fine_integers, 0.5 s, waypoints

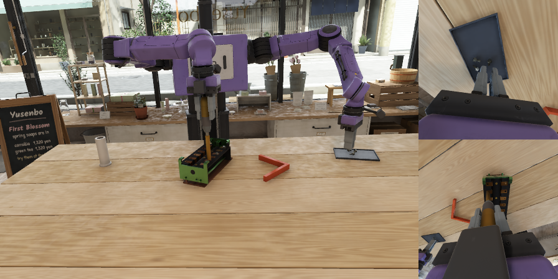R 534 -83 229, 0 1 -100, -45 -89 -1, 30. L 471 464 41, 0 0 -100, 63 -77 0, 12. Base. Camera 1412 -186 475, -93 12 -35, 14 99 -6
53377,-8286,22897,-30508,7187,-21,2968,47122,46354,4108,29574,10534,-12,1166,0,0,0

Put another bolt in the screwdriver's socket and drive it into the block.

53396,-8263,22397,-30514,7183,23,0,47143,46357,4092,29578,10533,-26,1166,6,-1,-2
